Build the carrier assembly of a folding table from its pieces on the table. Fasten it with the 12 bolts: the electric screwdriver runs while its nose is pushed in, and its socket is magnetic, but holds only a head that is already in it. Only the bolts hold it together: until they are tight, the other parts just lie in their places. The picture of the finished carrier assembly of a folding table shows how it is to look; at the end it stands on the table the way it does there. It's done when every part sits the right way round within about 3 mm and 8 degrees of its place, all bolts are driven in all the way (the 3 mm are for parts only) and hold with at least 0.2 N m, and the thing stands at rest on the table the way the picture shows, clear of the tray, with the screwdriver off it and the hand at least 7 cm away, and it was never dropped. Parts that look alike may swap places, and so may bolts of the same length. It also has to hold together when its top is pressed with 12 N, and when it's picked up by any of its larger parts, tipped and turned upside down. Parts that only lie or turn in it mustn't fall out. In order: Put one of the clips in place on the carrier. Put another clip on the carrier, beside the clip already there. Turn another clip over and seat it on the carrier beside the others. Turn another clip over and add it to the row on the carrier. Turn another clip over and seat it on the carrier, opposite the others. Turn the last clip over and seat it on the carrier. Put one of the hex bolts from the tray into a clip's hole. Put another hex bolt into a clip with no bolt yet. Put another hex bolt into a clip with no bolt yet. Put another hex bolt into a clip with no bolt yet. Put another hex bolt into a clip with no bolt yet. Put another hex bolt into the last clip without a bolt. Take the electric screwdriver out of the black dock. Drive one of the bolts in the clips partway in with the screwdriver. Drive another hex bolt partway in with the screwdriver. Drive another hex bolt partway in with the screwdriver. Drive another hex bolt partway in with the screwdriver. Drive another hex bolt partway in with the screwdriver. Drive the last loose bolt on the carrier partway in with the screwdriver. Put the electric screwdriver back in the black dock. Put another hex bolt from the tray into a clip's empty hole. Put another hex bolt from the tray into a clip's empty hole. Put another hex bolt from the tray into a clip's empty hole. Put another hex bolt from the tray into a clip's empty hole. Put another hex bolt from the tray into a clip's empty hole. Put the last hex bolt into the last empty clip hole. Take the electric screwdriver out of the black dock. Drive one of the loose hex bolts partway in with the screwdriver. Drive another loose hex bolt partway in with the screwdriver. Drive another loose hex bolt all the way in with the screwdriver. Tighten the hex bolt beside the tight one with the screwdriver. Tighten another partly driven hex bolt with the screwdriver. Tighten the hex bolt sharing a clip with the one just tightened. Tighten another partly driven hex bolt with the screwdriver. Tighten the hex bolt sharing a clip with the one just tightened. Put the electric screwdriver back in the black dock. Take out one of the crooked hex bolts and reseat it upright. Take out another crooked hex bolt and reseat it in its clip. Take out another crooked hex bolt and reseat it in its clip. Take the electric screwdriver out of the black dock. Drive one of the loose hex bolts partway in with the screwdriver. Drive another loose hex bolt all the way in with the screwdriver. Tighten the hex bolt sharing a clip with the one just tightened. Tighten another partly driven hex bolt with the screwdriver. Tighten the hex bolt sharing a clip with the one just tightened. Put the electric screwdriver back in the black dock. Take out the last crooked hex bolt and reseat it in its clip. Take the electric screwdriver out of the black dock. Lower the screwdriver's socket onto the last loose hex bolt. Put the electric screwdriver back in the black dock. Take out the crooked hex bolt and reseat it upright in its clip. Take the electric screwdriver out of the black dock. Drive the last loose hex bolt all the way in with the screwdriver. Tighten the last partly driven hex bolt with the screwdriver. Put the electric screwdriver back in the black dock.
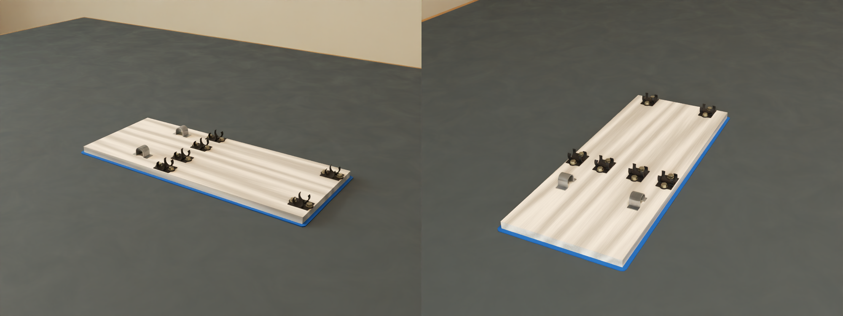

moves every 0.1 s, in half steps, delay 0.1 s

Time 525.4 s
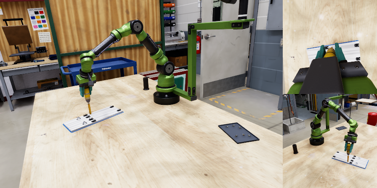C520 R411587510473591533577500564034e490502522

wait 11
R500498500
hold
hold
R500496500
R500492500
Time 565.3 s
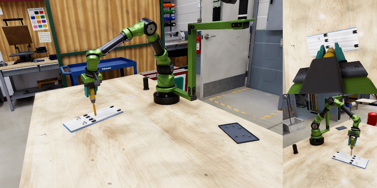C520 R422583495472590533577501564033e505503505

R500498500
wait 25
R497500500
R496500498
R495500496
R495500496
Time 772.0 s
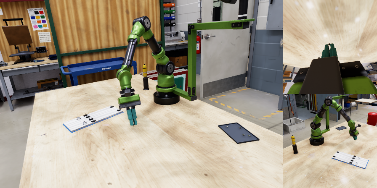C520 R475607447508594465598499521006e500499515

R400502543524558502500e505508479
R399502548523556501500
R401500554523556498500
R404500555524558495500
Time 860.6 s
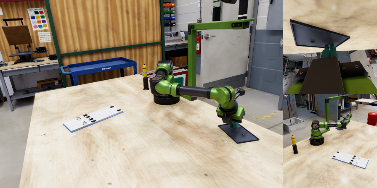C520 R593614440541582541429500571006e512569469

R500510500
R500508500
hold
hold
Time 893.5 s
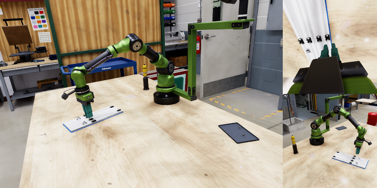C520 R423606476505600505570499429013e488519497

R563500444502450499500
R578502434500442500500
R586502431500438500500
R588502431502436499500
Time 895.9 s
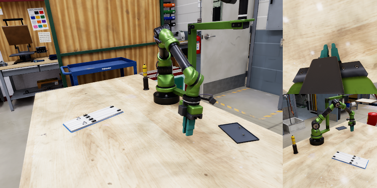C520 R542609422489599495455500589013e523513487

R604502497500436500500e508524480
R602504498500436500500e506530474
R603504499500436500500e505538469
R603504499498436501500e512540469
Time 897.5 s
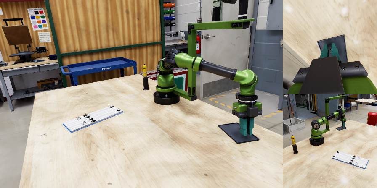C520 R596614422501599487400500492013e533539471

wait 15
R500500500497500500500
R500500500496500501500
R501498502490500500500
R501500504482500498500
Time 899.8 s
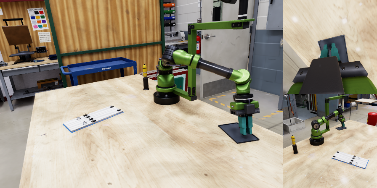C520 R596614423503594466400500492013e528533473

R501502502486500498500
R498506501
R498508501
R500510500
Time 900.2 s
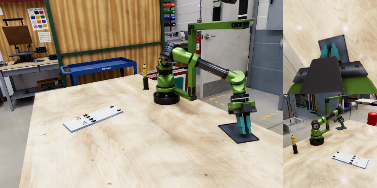C520 R596615423504591458400500492013e528532474

R500508500
R500506500
hold
hold
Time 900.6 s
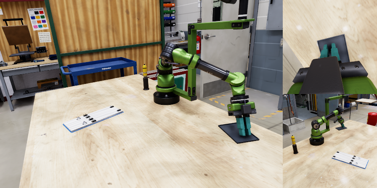C520 R596616423503591458400500492013e528533473

hold
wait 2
Re547442530
hold
hold
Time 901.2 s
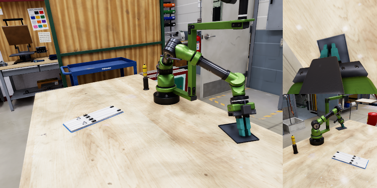C520 R597616423503591458400500492013e534525477

R498502501
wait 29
R500500500500500500496
hold
R500500500500500500496
R500500500500500500504
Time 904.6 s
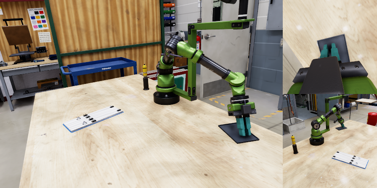C520 R596616423503591458400500492009e534525477

R500500500500500500504
R500500500500500500504
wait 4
R500500500500500500504
hold
R500498500
R500496500e496504498
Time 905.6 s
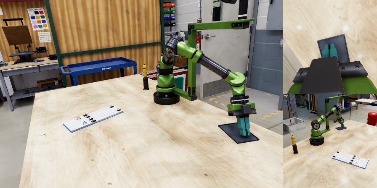C520 R596616423503591458400500492006e534525477

R500492500
R500486500e490504497
R501486502500504500500
R498492504500510500500e496504498
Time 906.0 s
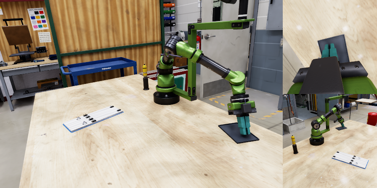C520 R596614423503591458400500493006e532526477

R493496510500524500500e499508496
R484500522500544500500e500518490
R481500531498562501500e504526485
R477500539500576500500e506538481
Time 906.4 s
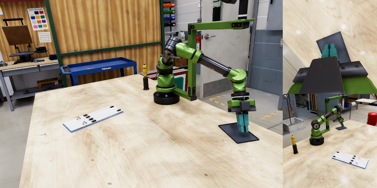C520 R594613427493591458401500517006e532529475

R477498539500578500500e508544480
R479500535500568500500e506544481
R486502528500550500500e505536486
R490504517501530502500
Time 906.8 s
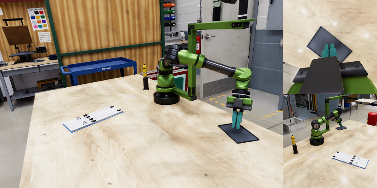C520 R590613434474591467423501564006e533538471

R496506508501514502500
R498508504
R500510500
R500510500
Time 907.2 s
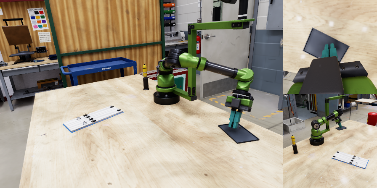C520 R589614436470591471430500571006e534539471

R500510500
hold
hold
hold
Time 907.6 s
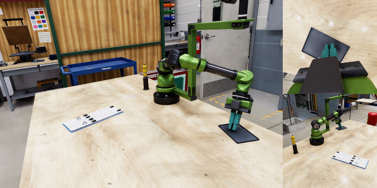C520 R589616436470591471429500571006e534540471

hold
hold
R500502500
hold
R500500500
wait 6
R500500500500500500514
R500500500500500500508
hold
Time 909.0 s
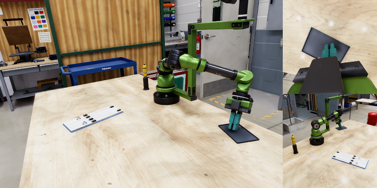C520 R589616436470591471429500571006e534540471

hold
hold
hold
R500496500
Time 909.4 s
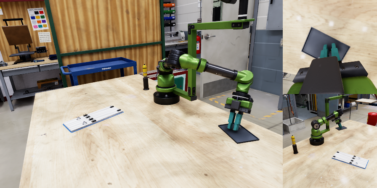C520 R589616436470591471429500571014e534540471

R500492500
R500488500
R500490500500500497500
R500494500502500496500
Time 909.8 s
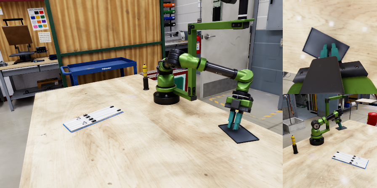C520 R589614436470591471429500571014e534539471

R501498502509500491500
R501500502515500487500
R502500503520502480500
R505498504522500476500
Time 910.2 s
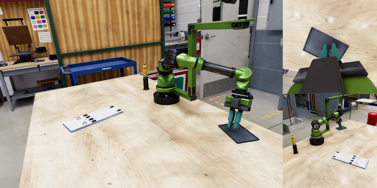C520 R589614436477595478429500571014e529541470

R505498504524500475500
R502498503526500474500
R502498503526500474500
R504498502526500474500
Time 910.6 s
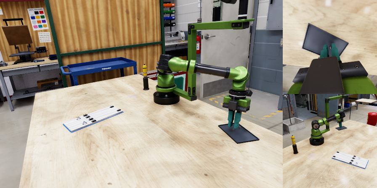C520 R590613437496600496430500571014e520546470

R505500504526500474500
R502498503526500474500
R502498503526500474500
R501498502526500474500
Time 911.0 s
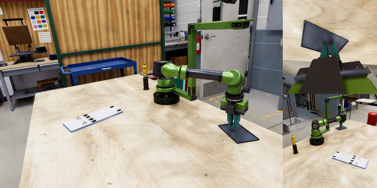C520 R591613438515598515430500571014e515552469

R502500503526500474500
R501500502526500474500
R502498503526500474500
R502498503526500474500
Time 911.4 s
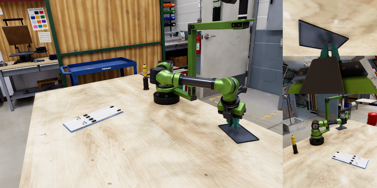C520 R591613438533588533430500571014e512560469

R501500502526500474500
R501500502527500476500
R501498502526500474500
R503498500524500475500
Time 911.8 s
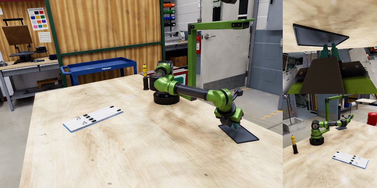C520 R591612439549573548430500571014e512568469

R501500502524500475500
R501500502526500474500
R501500502526500474500
R501500502524500475500
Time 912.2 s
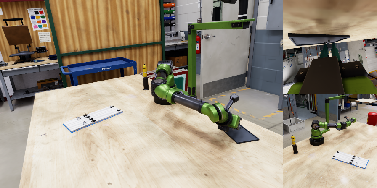C520 R591612439561552560430500571014e514575469

R500502500520500480500
R502502499515500487500
R500502500509500491500
R501506502504500495500
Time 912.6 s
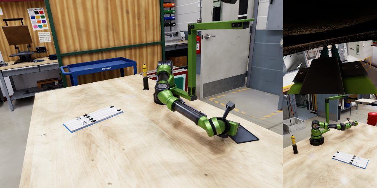C520 R592612439567535566430500571014e518579469

R500508500
R500510500
R500508500
R500506500
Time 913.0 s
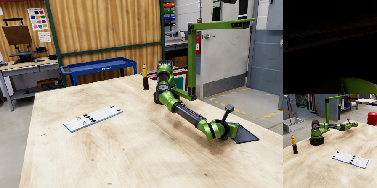C520 R592614439567533566430500571014e518580469

hold
hold
hold
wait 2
Re537396483
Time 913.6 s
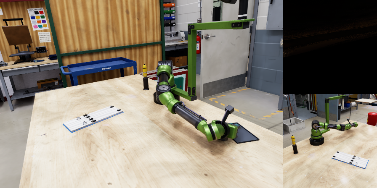C520 R592614439567534566430500571014e518580469

hold
R495498489498504501500
hold
hold
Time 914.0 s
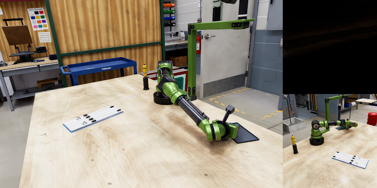C520 R592614439567534566430500571014e523567467

hold
hold
R500500500
R500500500500500500486
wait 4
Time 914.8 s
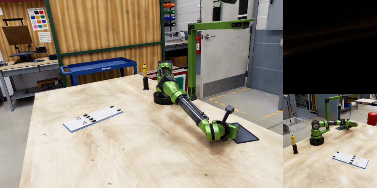C520 R592614439567534566430500571009e523567467

hold
hold
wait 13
R500496500
R500490500
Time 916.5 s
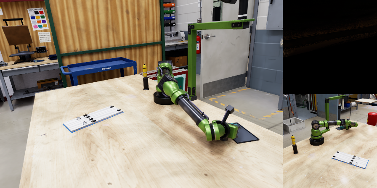C520 R592614439567534566430500571006e523567467

R498480501500502500500
R496466501
R486466501496512505500
R472478503493530510500
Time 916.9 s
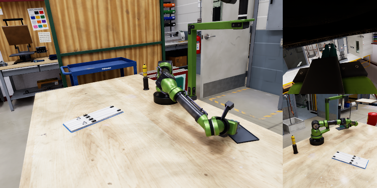C520 R590608439569535563432500574006e518561468

R457490506491546514500
R447496509490556520500
R441498508489562523500
R433500506490570527500e408402588
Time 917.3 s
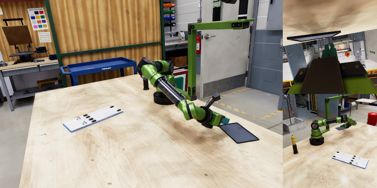C520 R580607440582549530466499594006e494542479

R424502508493580532500
R418500510500586534500
R414502510507588537500
R411502510511586536500
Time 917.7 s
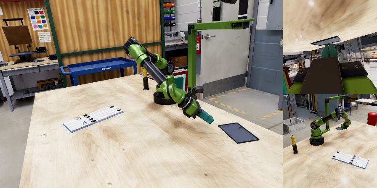C520 R563607442570569481527499596006e486517501

R411502510515584534500
R414504510518582529500
R417504511522578524500
R419502511524574520500e624444529
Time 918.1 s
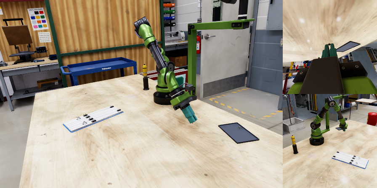C520 R544608445534585460578499563006e506498513

R422498512523568515500
R423498516524564512500e588480513
R422498519526564508500
R419502521526564506500e533498498
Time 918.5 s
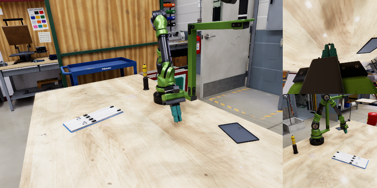C520 R527607448507594466598499518006e525492516

R419502524525560504500
R418504530524556500500
R423502533522552496500
R424502535519548496500
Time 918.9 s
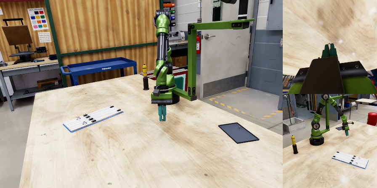C520 R510608455496598482597499476006e526493515

R427500538518542497500
R429500542515538497500
R433502544513534493500
R436502544513532493500
